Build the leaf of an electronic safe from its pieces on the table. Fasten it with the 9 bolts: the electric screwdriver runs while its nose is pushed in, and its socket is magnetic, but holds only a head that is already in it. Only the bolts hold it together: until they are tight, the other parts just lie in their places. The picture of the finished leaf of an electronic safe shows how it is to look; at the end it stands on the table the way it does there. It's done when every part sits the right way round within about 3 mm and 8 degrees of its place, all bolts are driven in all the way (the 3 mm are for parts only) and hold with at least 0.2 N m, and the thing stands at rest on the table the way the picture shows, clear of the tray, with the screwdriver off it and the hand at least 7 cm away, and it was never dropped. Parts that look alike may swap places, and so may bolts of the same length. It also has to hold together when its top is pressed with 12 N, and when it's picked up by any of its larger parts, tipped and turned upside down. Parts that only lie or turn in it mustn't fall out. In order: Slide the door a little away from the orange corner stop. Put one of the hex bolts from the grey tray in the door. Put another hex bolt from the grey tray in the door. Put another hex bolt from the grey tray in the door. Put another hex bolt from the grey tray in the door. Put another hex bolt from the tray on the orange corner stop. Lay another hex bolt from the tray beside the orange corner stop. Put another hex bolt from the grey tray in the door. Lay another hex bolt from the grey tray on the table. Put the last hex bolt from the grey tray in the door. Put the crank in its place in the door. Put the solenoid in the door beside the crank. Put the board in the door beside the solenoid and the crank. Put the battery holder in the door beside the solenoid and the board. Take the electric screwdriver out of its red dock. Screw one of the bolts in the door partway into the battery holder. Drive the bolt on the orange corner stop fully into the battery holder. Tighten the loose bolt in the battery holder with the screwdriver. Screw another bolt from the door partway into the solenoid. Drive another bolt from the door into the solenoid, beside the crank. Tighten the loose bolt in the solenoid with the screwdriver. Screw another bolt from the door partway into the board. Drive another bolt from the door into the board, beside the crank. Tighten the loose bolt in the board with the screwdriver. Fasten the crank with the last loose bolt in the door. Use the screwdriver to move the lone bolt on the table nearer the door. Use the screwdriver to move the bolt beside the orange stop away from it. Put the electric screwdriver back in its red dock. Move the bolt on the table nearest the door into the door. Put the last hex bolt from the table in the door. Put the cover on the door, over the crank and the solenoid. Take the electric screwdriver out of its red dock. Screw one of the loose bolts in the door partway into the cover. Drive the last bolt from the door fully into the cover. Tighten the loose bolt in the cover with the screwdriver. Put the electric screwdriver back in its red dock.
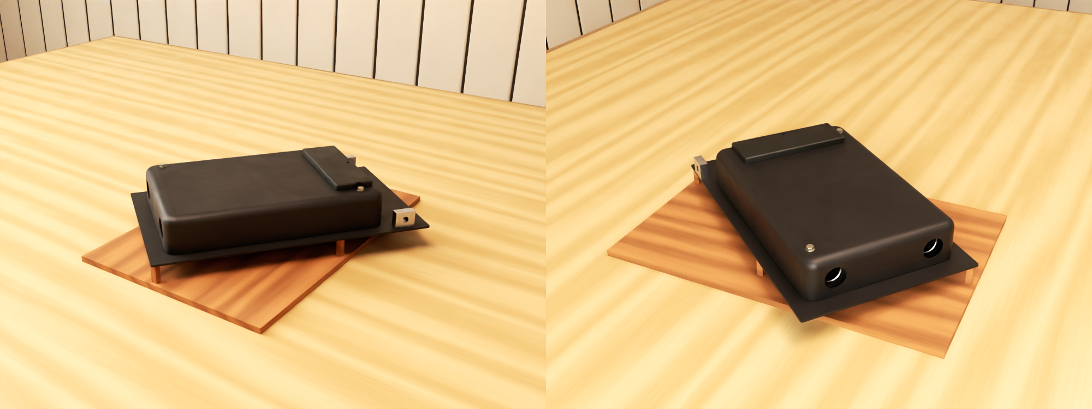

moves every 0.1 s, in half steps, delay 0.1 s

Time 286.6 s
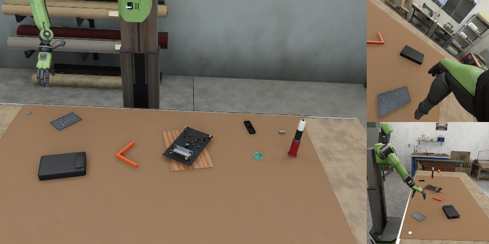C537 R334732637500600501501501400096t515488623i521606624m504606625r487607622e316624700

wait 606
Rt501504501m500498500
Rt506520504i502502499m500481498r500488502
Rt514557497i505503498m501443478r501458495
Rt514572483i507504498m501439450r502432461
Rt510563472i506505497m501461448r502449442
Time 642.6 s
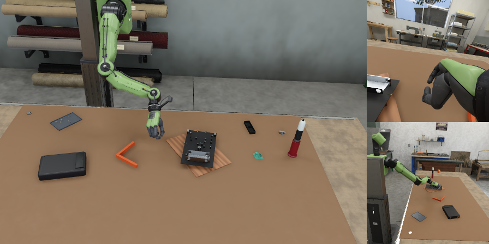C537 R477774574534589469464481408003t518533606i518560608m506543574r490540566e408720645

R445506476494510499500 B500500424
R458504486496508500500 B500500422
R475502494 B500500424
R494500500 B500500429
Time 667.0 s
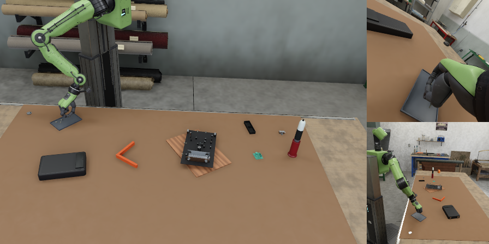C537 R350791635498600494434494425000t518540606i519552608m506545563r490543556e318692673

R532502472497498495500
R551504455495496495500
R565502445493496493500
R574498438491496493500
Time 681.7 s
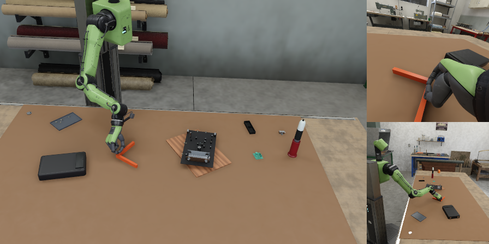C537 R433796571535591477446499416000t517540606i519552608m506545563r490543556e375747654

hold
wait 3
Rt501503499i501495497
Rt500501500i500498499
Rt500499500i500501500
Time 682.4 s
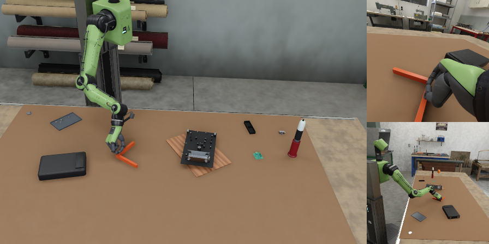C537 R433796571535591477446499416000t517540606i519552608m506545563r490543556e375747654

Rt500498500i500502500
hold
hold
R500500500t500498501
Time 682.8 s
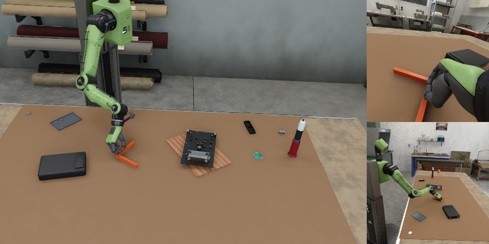C537 R433796571535591477446499416000t517539605i519554607m506545563r490543556e376747654

Rt500498501
hold
Rt500498501
Rt499493502i499505500m500500501
Rt500492503i499506500m500499505r500498504
Rt500492502m500500506r500497506
Rt501493501m500500506r500497507
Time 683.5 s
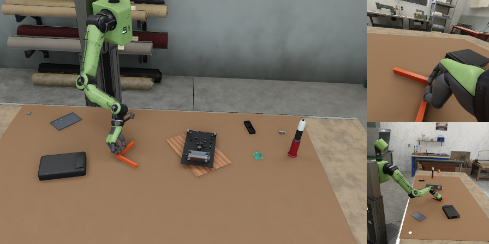C537 R433796571535591477446499416002t517535606i518558608m506545565r490543557e376747654

Rm500499506r500499505
Rr500500503
Rm500499503r500500502
Rt499499500m500500502r500500501
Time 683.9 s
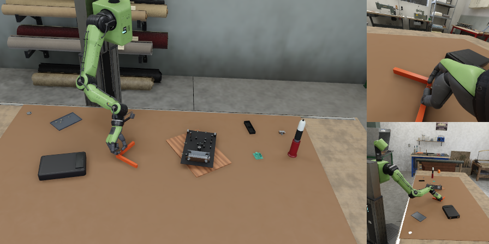C537 R433796571535591477446500416007t518530606i518560608m506543573r490540566e376747654

Rt499500500
Rt499501501
Rt499503501
R498494500t499500500i500499500
R496488499498500502500t500502499i501497499m500500499r500500499
R492478501497500504500t500505498i501495498m500500497r500500497
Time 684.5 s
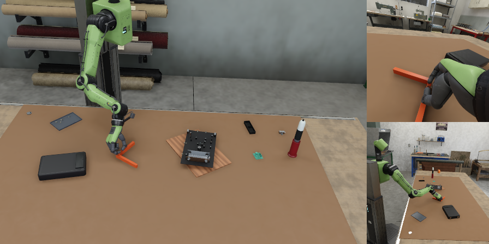C537 R433795571534591477446499416006t517531606i518560608m506543574r490540566e376747654

R487474506495502503500t501506498i501495497
R477470517493502503500t500501501i499503501m500500502r500500502
R472472524493502503500m500500502
R479480519i499504502m500500502
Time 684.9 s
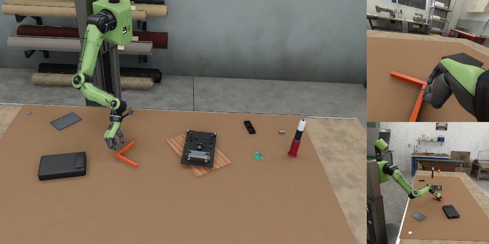C537 R429790573532591474446495416000t518535605i519558607m507543573r490540565e371745654

hold
R500500502500500500500
hold
R500500500
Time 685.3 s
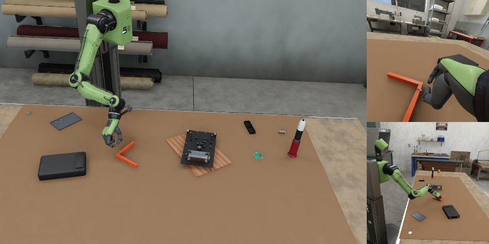C537 R427788575531591472445493417003t518534606i518560608m507543574r490540566e366744654

hold
hold
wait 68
E490501
E465504
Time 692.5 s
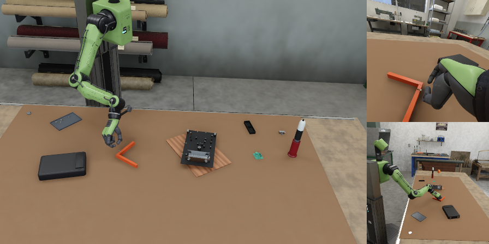C537 R427788574531591472445493417003t518534606i518560608m507543574r490540566e366744654

E431508
E404511
E393513
E405511
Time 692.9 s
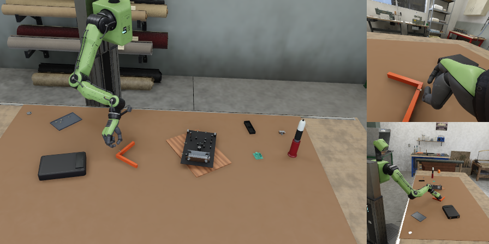C537 R427788574531591472445493417003t518534606i518560608m507543574r490540566e366744654

E436508
hold
hold
hold
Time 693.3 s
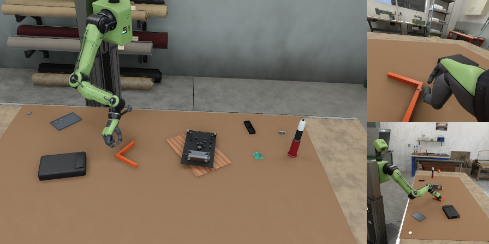C537 R427788574531591472445493417003t518534606i518560608m507543574r490540566e366744654

hold
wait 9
R500496500
R500486500e500488500
R500470500e502470499
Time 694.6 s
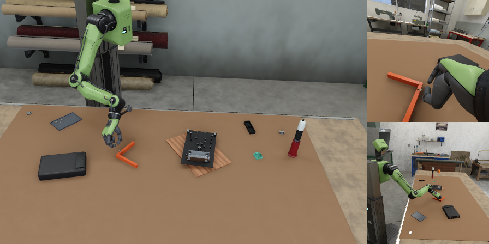C537 R427788574531591472445493417003t518534606i518560608m507543574r490540566e366744654

R500454500e500454500
R499444503e500444500
R498440501e500438500
R500442500e501438502
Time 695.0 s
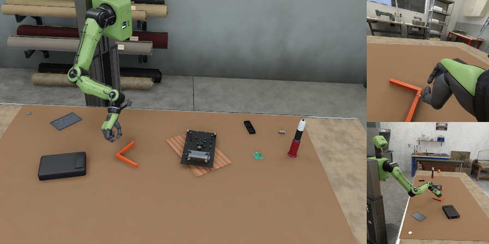C537 R427778575531591472445493417003t518534606i518560608m507543574r490540566e366736654

R500448500e503442503
R500462500e503452503
R500480500
hold
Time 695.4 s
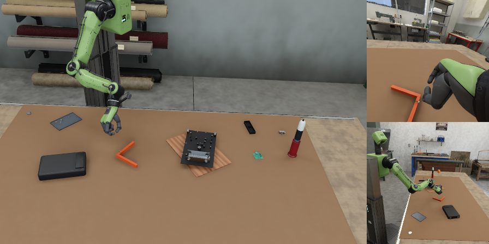C537 R427769574531591472445493417003t518534606i518560608m507543574r490540566e366726654

hold
hold
hold
hold
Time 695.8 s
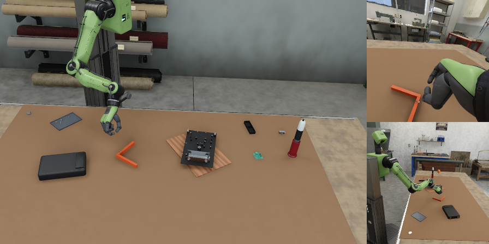C537 R427769574531591472445493417003t518534606i518560608m507543574r490540566e366725654

hold
R500494500e501488502
R500480500e501476502
R498462501e500460500
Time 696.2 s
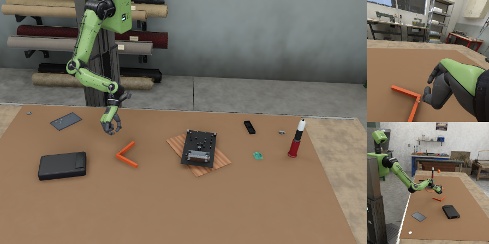C537 R428768574531591472445494417003t518534606i518560608m507543574r490540566e366724654

R499448503e500450500
R498440501e500440500
R500440500e500438500
R500444500e503438501
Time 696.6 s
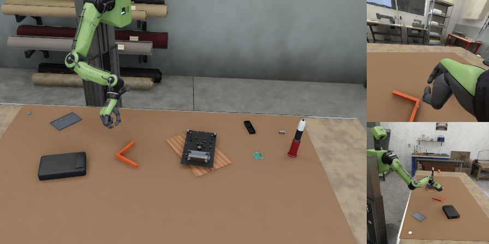C537 R427757574531591472445493417003t518534606i518560608m507543574r490540566e366715654

R500454500e503446503
R500468500e503458503
hold
hold
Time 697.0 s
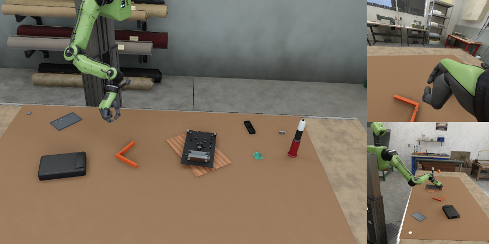C537 R427748574531591472445494417003t518534606i518560608m507543574r490540566e366704654

hold
hold
hold
hold
hold
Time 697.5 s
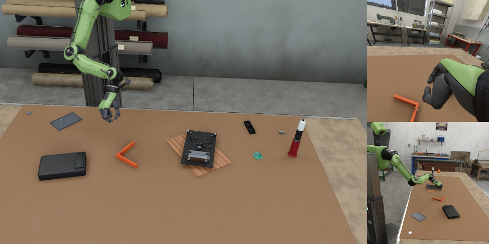C537 R427749574531591472445494417003t518534606i518560608m507543574r490540566e366704654

R500488500e500490500
R500472500e500474500
R500456500e500456500
R499446503e500446500
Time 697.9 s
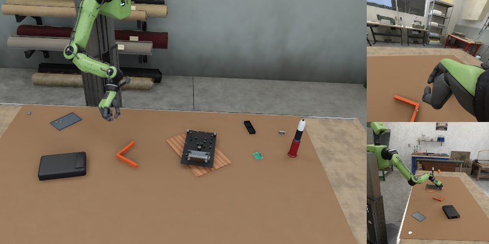C537 R427745574531591472445493417003t518534606i518560608m507543574r490540566e366700654

R498438501e500438500
R498440501e501436502
R500448500e503440503
R500460500e503450503
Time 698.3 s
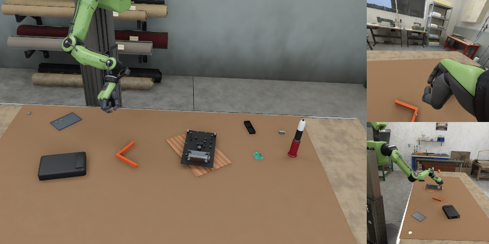C537 R427734574531591471445493417003t518534606i518560608m507543574r490540566e366691653

R500476500e503466503
hold
hold
hold
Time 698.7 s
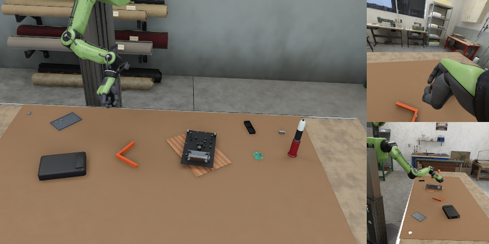C537 R427729574531591472445493417003t518534606i518560608m507543574r490540566e366684654

hold
hold
hold
R495506504500502500500
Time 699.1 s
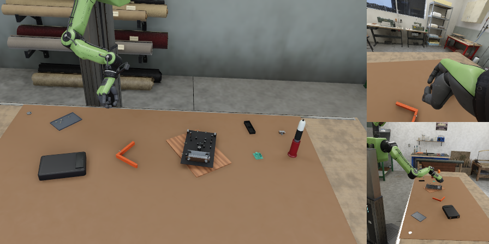C537 R427729574531591472445493417003t518534606i518560608m507543574r490540566e366684654

R484526509505504502500
R468550516508506503500
R454566524508510503500
R442574532511512504500
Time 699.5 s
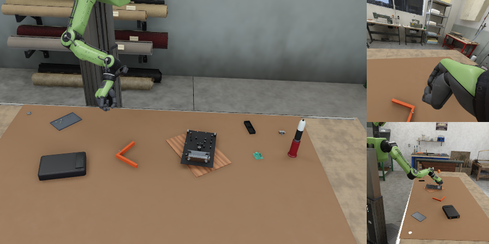C537 R423736577529592474442495418003t518534606i518560608m507543574r490540566e365685655

R436574539511512504500
R433574542509512507500
R433570542509512507500
R434568544509514505500
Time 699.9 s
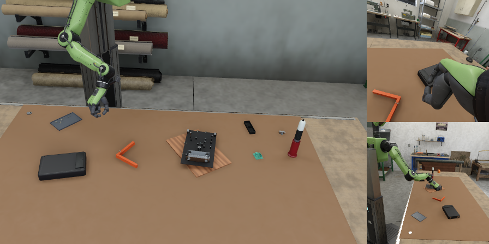C537 R409751585524595479436499424003t518534606i518560608m507543574r490540566e360688660

R434564548509514505500
R432562554509514507500
R431558552509512507500
R428558551509512507500
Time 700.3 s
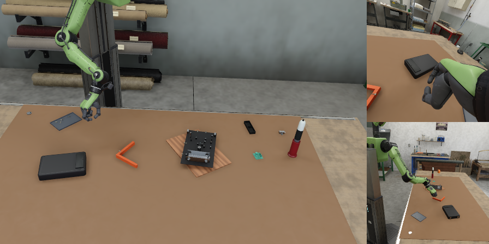C537 R395765595518597483428501430003t518534606i518560608m507543574r490540566e354689666

R423556549508514508500
R420554552508514508500
R415550556508514508500
R415546561508514508500
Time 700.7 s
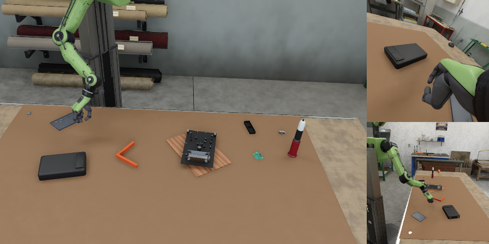C537 R376777607511599488421501438003t518534606i518560608m507543574r490540566e347690673

R414540559506514508500
R415536556506514508500
R415532556506514508500
R416528558506512508500
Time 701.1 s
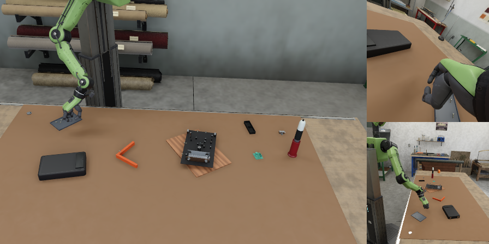C537 R360784617505599491416499446003t518534606i518560608m507543574r490540566e342690678

R421522558504512509500
R425518554504512509500
R439514546503510507500
R452510536502508506500
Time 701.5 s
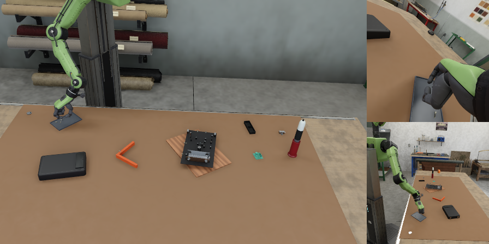C537 R344789629499600494412496453003t518534606i518560608m507543574r490540566e337688683

R465508526502506506500
R475506517502504504500
R489502509501502502500
hold
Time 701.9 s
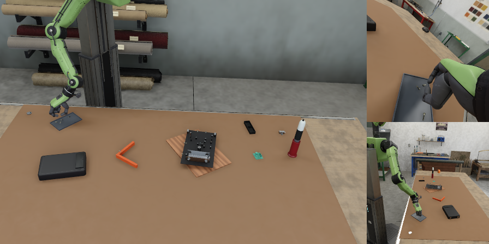C537 R337790634496600495410494456003t518534606i518560608m507543574r490540566e335688686

hold
hold
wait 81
R500506496498504501500
R500514489498508501500
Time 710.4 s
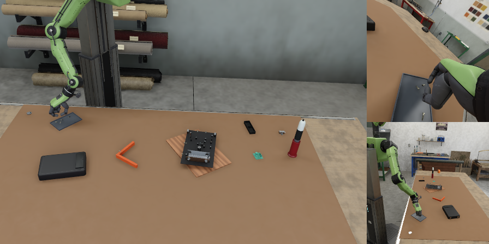C537 R337790634496600495410494456003t518534606i518560608m507543574r490540566e335688686

R503522486498512501500
R506526484498512501500
R505526487500506500500
R502522490504496498500
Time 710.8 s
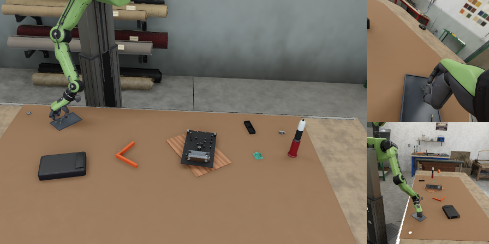C537 R337795631495600494407493464003t518534606i518560608m507543574r490540566e341692685

R499518494506490498500
R498514496505488496500
R499510498503492497500
R500508500502498499500
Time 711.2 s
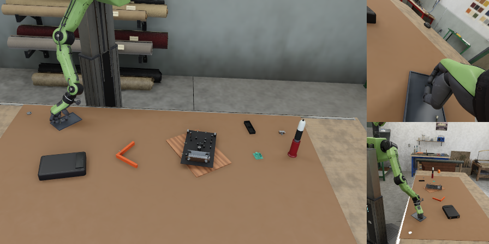C537 R338799630498600498410497458003t518534606i518560608m507543574r490540566e345693683

R503506501
hold
hold
hold
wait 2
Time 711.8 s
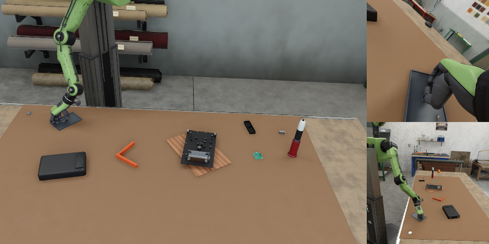C537 R338800630498600498409497458003t518534606i518560608m507543574r490540566e346694683

R500502500
R500502500500502500500
R500502500
hold
hold
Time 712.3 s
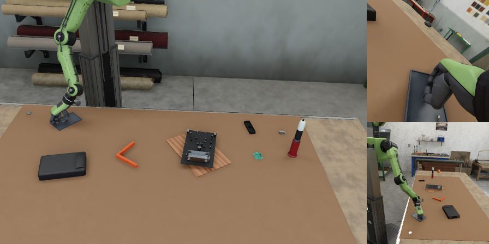C537 R338800630498600498409497458003t518534606i518560608m507543574r490540566e346694683

hold
hold
hold
hold
R500502500
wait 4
Rt500499501
hold
Rt500504500i501495500
hold
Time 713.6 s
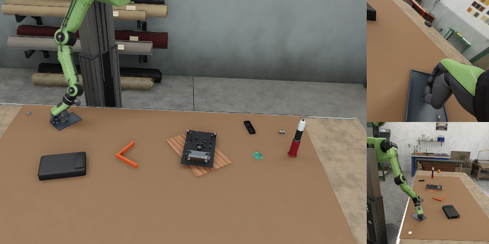C537 R338801630498600498409497458002t518534606i518560608m507543574r490540566e347695683

Ri500495500
R500500500i500496500
Ri500496500
Rt500501500
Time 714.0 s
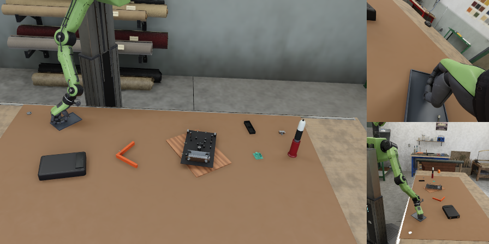C537 R338801630498600498409497458000t518538606i519554607m507543574r490540566e347695683

Rt500503500
Rt500499500i500500501
Rt500501499i500498499r500500499
Rt501502498i501496498m500500497r500500497
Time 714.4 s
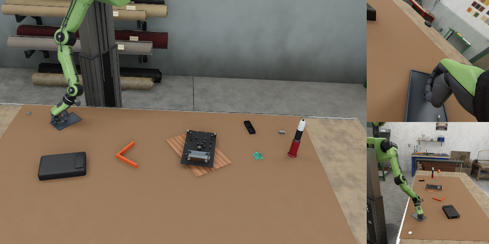C537 R338800630498600498409497458000t518539606i519552608m507543574r490540566e347694683

hold
Rt500504499i501496498m500500497r500500497
Rt500505498m500500497r500500497
Ri500495497m500500497r500500497
